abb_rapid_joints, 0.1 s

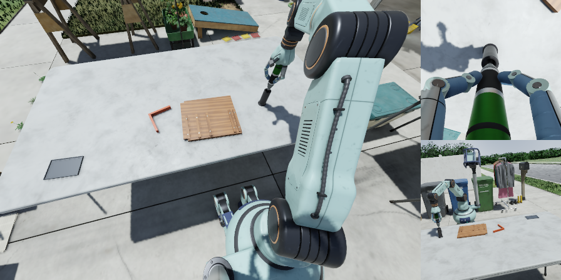R joints 25 35 63 5 72 -25, 546 -252 184, 1 -1 -100, 100 -1 1, 27, tips 0 -22 146, 17 9 147, -20 13 146. Torso joints 180. Base. Head -14 62. Camera 41 194 650, 46 -11 -88, -24 -97 0
MoveAbsJ [24.9,35.0,62.5,4.9,71.9,-25.3], vmax, fine, tool0;
g_MoveTo 27.3;
Set_thumb [0.0,-22.2,146.0];
Set_index [16.5,9.5,146.7];
Set_middle [-19.8,12.8,146.0];
Set_torso [180.0];
Set_base [0.0,0.0,0.0];
Set_head [-14.0,61.9];

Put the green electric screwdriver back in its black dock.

MoveAbsJ [24.9,35.6,63.8,5.0,70.1,-25.3], vmax, fine, tool0;
g_MoveTo 12.6;
Set_thumb [0.0,6.7,129.1];
Set_index [-17.4,-9.5,119.6];
Set_middle [14.1,-9.2,120.0];
Set_base [-0.1,0.1,0.0];
Set_head [-14.2,61.8];
